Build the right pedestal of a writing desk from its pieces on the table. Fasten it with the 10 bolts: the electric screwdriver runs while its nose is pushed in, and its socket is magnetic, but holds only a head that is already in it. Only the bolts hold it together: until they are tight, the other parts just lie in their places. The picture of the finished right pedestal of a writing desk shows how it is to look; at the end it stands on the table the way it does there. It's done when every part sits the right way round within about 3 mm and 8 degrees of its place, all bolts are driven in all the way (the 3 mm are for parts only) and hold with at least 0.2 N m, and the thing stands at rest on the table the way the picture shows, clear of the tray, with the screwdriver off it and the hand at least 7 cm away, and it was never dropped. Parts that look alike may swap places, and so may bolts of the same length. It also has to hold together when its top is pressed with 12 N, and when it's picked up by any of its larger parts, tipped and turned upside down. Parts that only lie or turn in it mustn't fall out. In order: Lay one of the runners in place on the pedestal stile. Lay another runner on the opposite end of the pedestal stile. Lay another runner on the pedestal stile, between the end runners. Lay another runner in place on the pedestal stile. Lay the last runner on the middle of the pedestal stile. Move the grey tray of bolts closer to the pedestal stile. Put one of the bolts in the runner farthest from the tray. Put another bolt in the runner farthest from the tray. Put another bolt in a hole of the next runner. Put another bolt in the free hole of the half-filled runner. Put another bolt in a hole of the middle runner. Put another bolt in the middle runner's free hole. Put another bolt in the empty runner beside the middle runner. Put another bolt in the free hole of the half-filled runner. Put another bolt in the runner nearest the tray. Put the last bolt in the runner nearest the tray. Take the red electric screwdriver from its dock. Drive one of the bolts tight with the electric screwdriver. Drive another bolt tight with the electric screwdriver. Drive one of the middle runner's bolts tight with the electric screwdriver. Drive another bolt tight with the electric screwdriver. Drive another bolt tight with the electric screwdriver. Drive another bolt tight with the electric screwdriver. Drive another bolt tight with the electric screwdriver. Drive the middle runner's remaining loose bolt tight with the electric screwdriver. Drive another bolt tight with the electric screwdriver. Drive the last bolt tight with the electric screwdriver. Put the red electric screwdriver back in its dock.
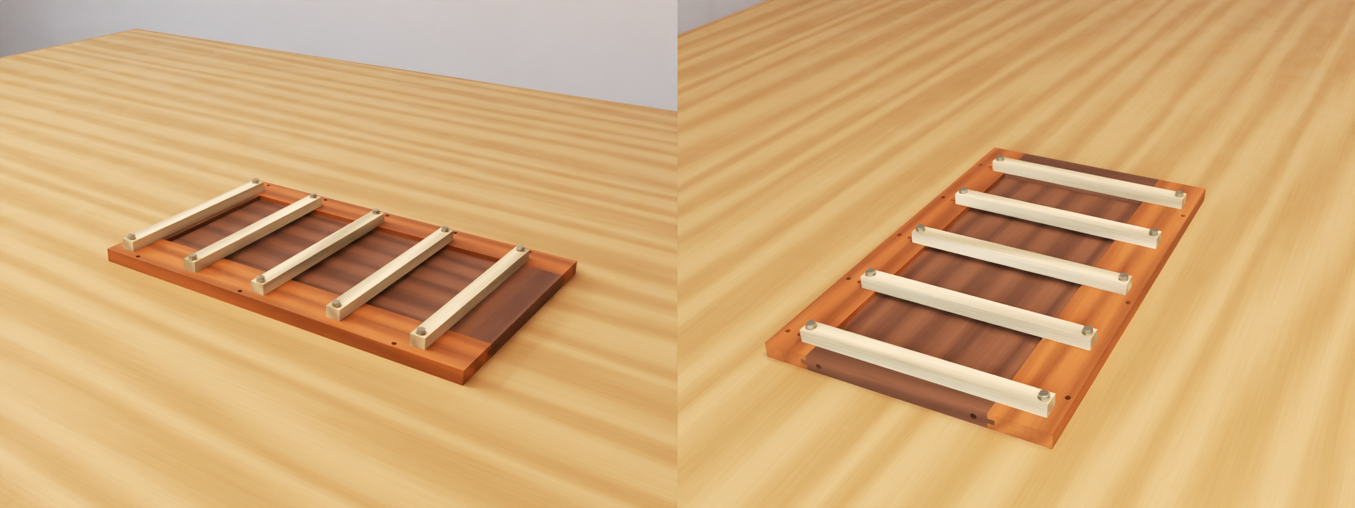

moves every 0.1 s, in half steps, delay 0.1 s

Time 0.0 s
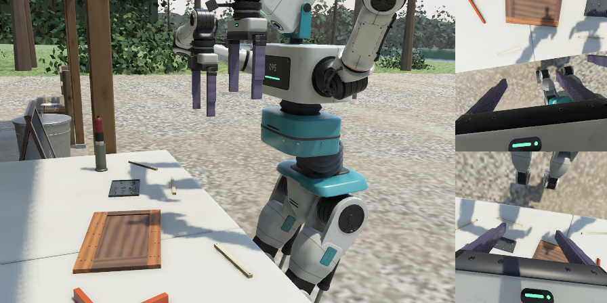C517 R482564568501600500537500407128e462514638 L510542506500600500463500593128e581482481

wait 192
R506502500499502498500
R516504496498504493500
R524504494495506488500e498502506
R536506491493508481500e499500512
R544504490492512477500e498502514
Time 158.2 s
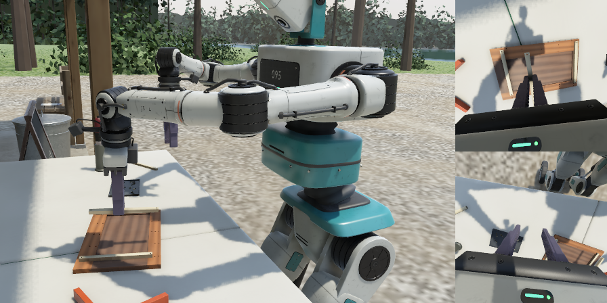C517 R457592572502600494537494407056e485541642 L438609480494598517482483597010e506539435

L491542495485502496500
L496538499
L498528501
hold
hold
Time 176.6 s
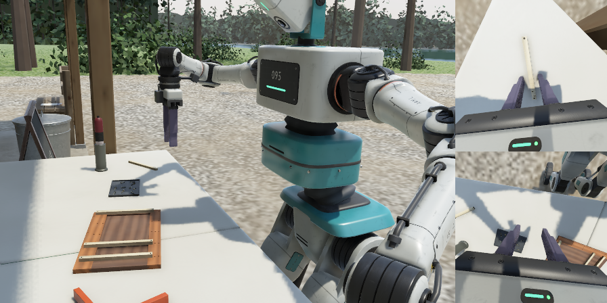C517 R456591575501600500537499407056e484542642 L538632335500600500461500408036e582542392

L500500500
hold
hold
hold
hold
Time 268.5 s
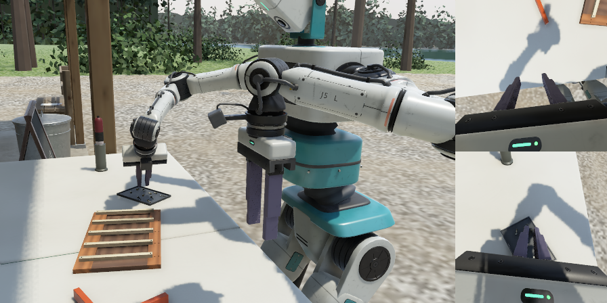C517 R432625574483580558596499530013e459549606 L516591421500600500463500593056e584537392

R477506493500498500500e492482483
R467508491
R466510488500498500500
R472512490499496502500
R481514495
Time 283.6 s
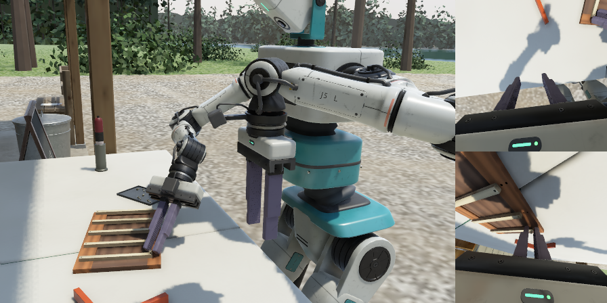C517 R459627466472571435593505465013e467578584 L516591421500600500463500593056e584537392

hold
hold
hold
hold
hold
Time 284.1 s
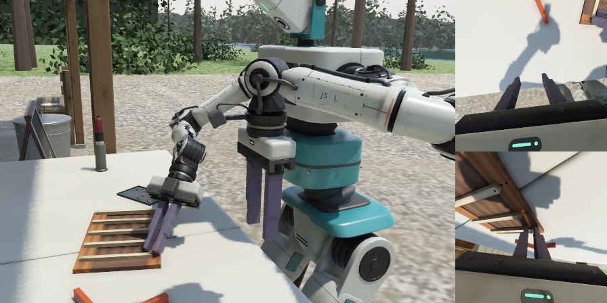C517 R459627466472571435593505465013e467578584 L516591421500600500463500593056e584537392

hold
hold
hold
hold
hold
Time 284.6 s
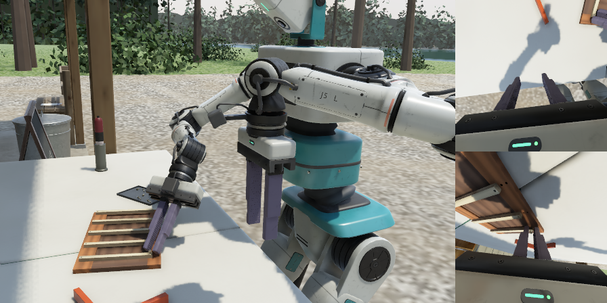C517 R459627466472571435593505465013e467578584 L516591421500600500463500593056e584537392

hold
hold
hold
hold
R501498502
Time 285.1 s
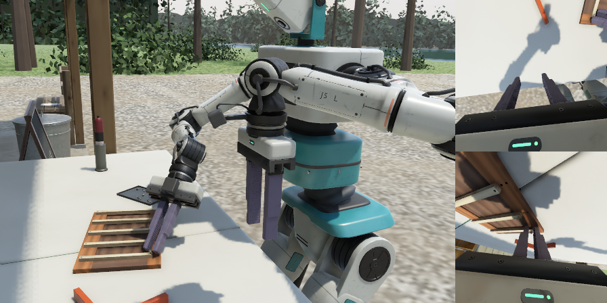C517 R459627466472571435593505465013e467578584 L516591421500600500463500593056e584537392

R501494502
R502488507501500498500
R503482513501502496500
R501476527503504490500
R498472543505508481500
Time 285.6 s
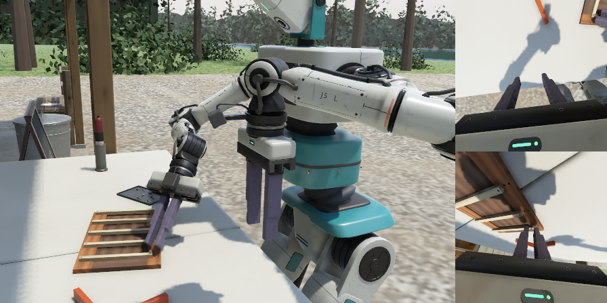C517 R459624469473572436593502464013e466577586 L516591421500600500463500593056e584537392

R493472560509514467500
R489474574512518458500
R491478585516522452500
R491482591519526449500
R492490593523526448500e494462542
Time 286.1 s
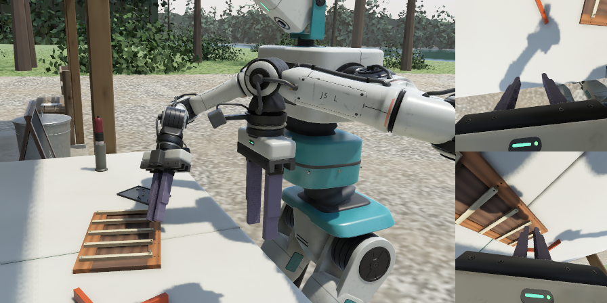C517 R457617488491584447582476448013e463568597 L516591421500600500463500593056e584537392

R490494595524528451500
R489498597526530451500
R489500597528530452500
R489502597531528455500
R491504599533528457500
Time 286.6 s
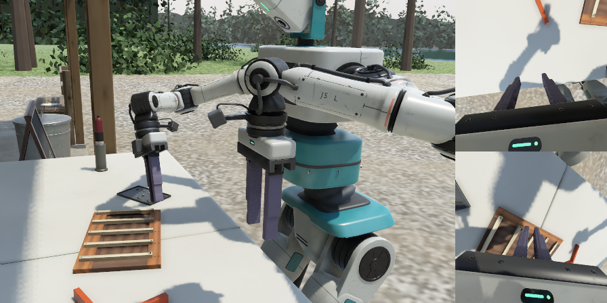C517 R455615514520592467548461421013e463561608 L516591421500600500463500593056e584537392

R491506599535530458500
R489510599538530461500
R487518596539528463500
R489524590539526465500
R490526578535522471500e494496486
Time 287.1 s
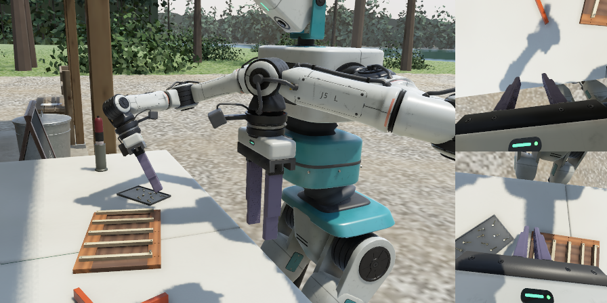C517 R452618541549587487511480403013e463558610 L516591421500600500463500593056e584537392

R493526562529516477500
R495524540520510487500
R498520522512506493500
R497512512507502498500
hold
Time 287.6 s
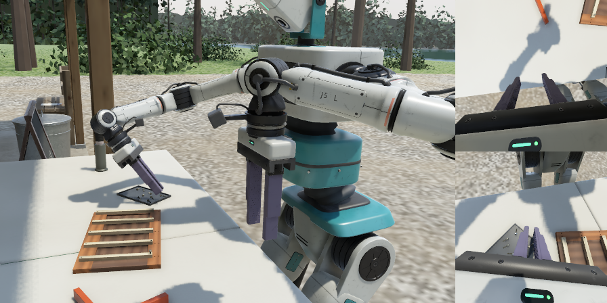C517 R450624554561579498497499400013e462559607 L516591421500600500463500593056e584537392

hold
hold
hold
hold
hold
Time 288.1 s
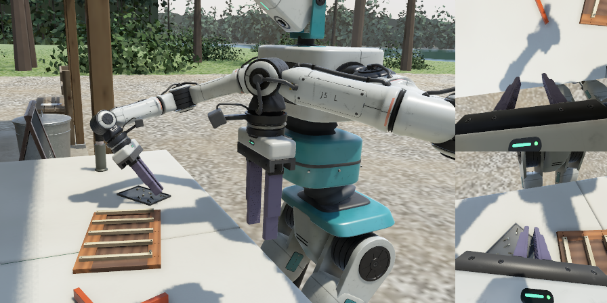C517 R450624554561579498498500400013e462559606 L516591421500600500463500593056e584537392

hold
hold
hold
hold
hold
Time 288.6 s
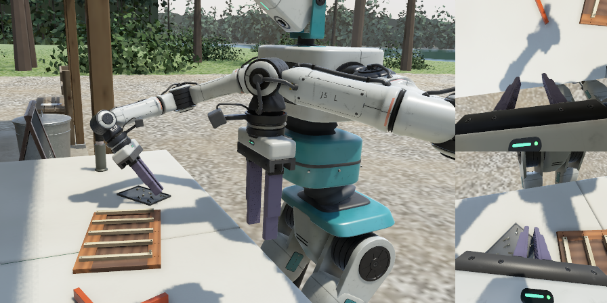C517 R450624554561579498498500400013e462559606 L516591421500600500463500593056e584537392

hold
hold
hold
hold
hold
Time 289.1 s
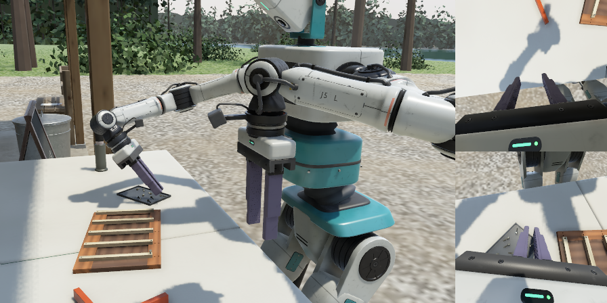C517 R450624554561579498498500400013e462559606 L516591421500600500463500593056e584537392

hold
hold
hold
hold
hold
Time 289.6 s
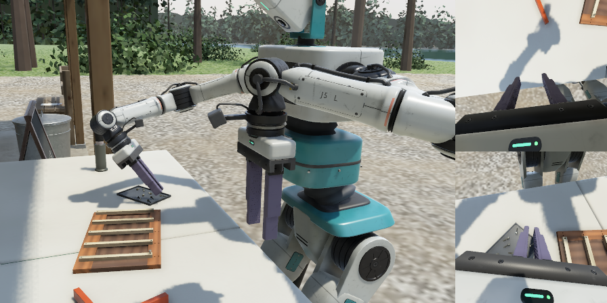C517 R450624554561579498498500400013e462559606 L516591421500600500463500593056e584537392

hold
hold
hold
hold
hold
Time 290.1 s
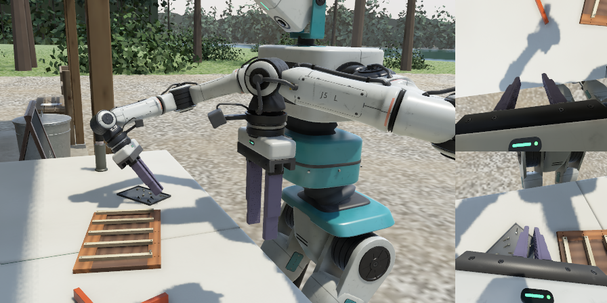C517 R450624554561579498498500400013e462559606 L516591421500600500463500593056e584537392

hold
hold
hold
hold
hold
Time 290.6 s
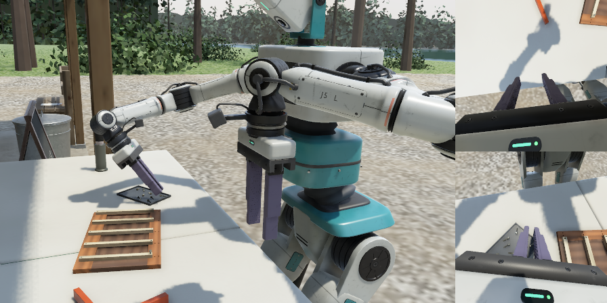C517 R450624554561579498498500400013e462559606 L516591421500600500463500593056e584537392

hold
hold
R501500504
R502502509
R503504519
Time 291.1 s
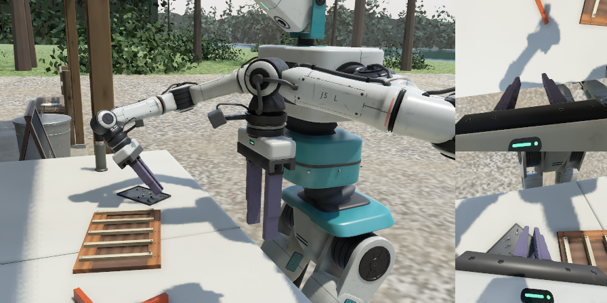C517 R450624554561579498498500400013e462559607 L516591421500600500463500593056e584537392

R502504530
R501506534
R503510532
R503514526
R500514515
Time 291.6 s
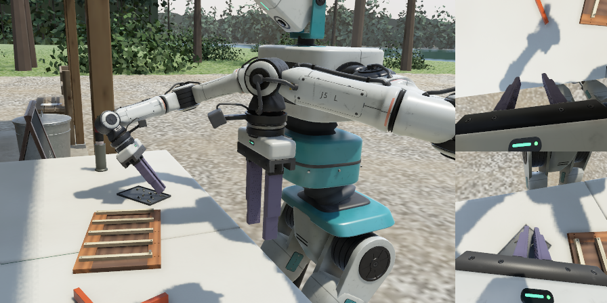C517 R451627562561579498498499400013e465559612 L516591421500600500463500593056e584537392

R500514506
R501514502
R499510502
R500506500
hold
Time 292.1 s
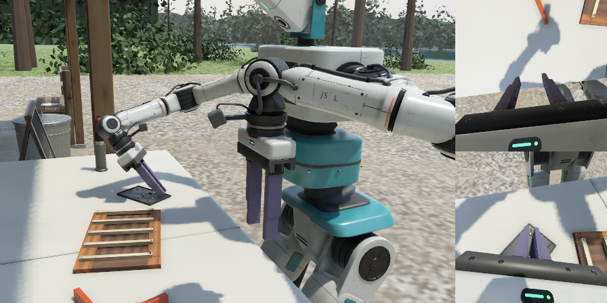C517 R451630564561579498498499400013e465560613 L516591421500600500463500593056e584537392

hold
R500500500500500500487
hold
hold
hold
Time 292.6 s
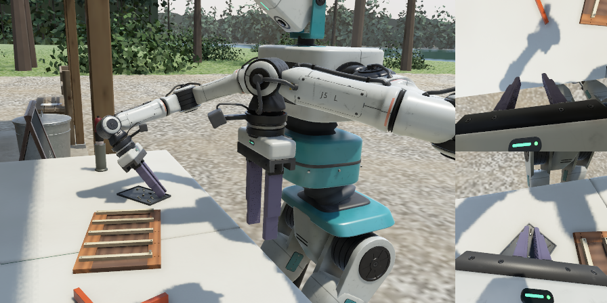C517 R451630563561579498498500400013e465560613 L516591421500600500463500593056e584537392

hold
hold
hold
hold
hold
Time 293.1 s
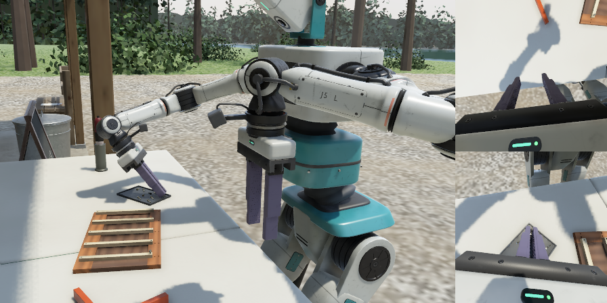C517 R451630563561579498498500400006e465560613 L516591421500600500463500593056e584537392

hold
hold
hold
hold
hold
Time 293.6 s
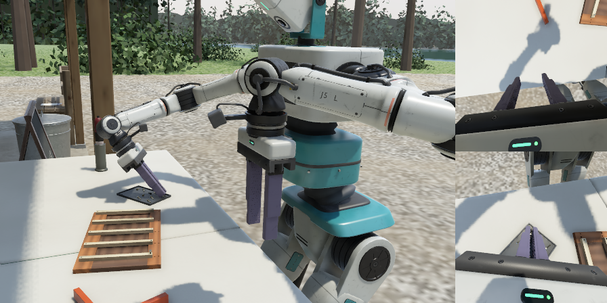C517 R451630563561579498498499400006e465560613 L516591421500600500463500593056e584537392

hold
hold
hold
hold
hold
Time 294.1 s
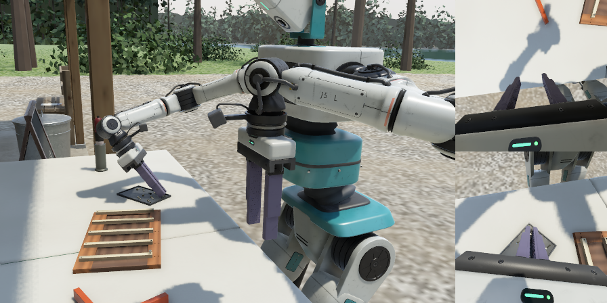C517 R451630563561579498498499400006e465560613 L516591421500600500463500593056e584537392

hold
hold
hold
hold
hold
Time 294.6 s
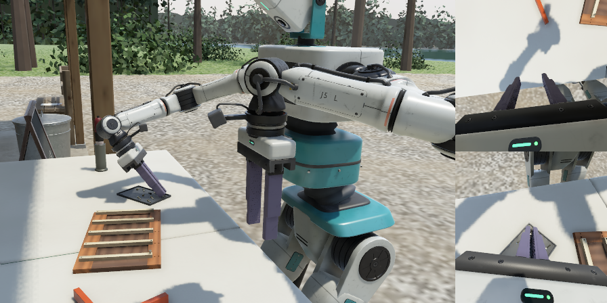C517 R451630563561579498498500400006e465560613 L516591421500600500463500593056e584537392

hold
hold
hold
R498494499
R499488498499500502500
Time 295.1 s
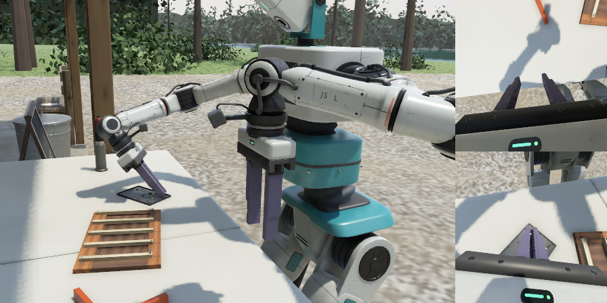C517 R451630563561579498498500400006e465560613 L516591421500600500463500593056e584537392

R497478489493496502500
R493468475486490504500
R488462455477484508500
R483460435468478510500
R479462421463472514500
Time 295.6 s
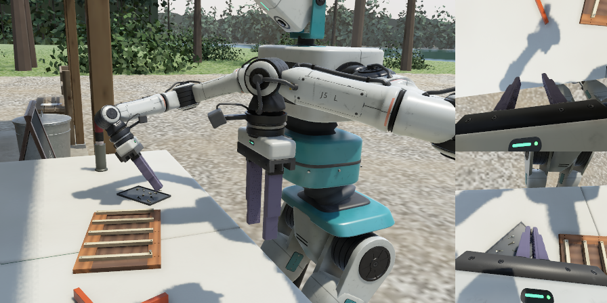C517 R449622556557582493507486401006e465558613 L516591421500600500463500593056e584537392

R475466414458470517500
R472472409457468521500e487494471
R471478404458468523500
R473488403460468524500
R471496403459468526500
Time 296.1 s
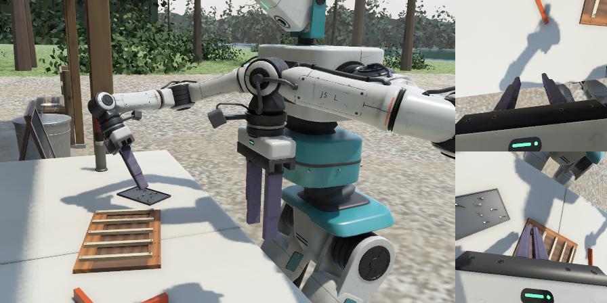C517 R442614531546585476541455421006e461557604 L516591421500600500463500593056e584537392

R471500403461468526500
R471502403463468529500
R471500403462468531500
R471500403464470533500
R471502403465470534500
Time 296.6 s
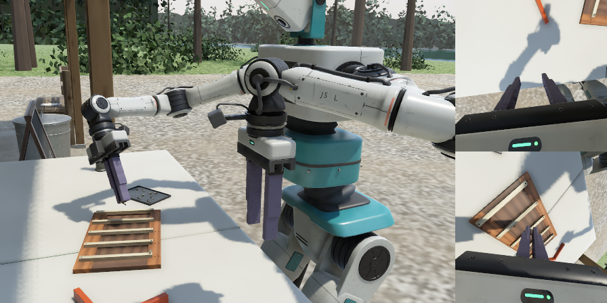C517 R434614504534584457574448458006e459561591 L516591421500600500463500593056e584537392

R473504403467470536500e498508456
R473506405468470539500
R472510407470472539500
R472518407470472539500
R473524411472474540500
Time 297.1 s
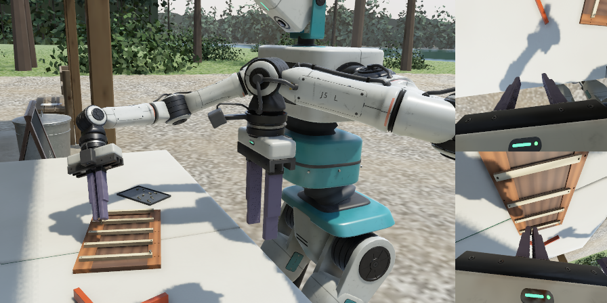C517 R426615477521578441596471496006e459564577 L516591421500600500463500593056e584537392

R476526425478480535500
R481526441482484528500
R486524461488490520500
R491518479495496511500
R496510493
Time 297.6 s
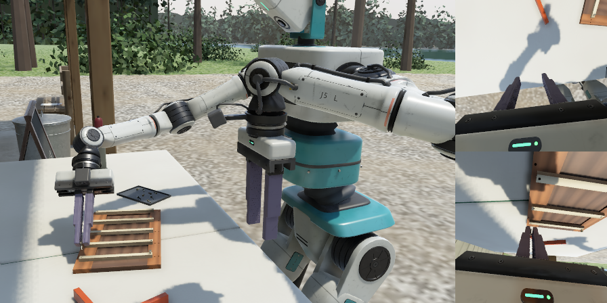C517 R421622460512571431599498515006e463568564 L516591421500600500463500593056e584537392

R500504500499500502500
R500502500
hold
hold
hold
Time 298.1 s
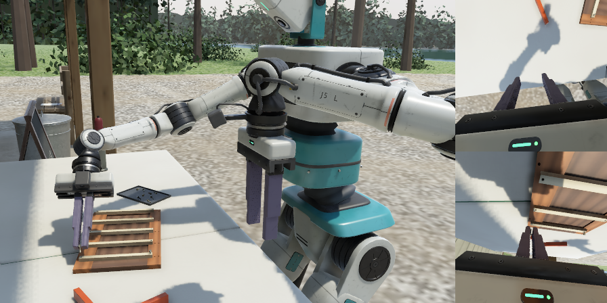C517 R421623460511571430599499516006e464568563 L516591421500600500463500593056e584537392

hold
hold
hold
hold
hold
